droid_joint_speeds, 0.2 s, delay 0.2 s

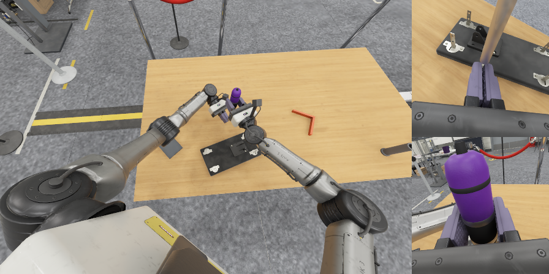R joints 65 18 -93 91 -59 -19 -54, 564 135 1032, 50 87 3, 87 -50 0, 36. L joints 41 13 -20 44 90 -102 77, 564 140 858, -32 -88 -34, -94 34 1, 2. Torso joints 391. Base. Head 34 68. Camera 207 31 1515, 30 20 -93, 56 -83 0

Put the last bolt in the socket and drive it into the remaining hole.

[0.18, -0.06, -0.31, 0.12, 0.67, -0.64, -0.47, 1.00, 0.00, 0.00, 0.00, -0.01, 0.00, 0.00, 0.00, 1.00, 0.000, 0.000, 0.000, 0.00, 0.00, 0.00]
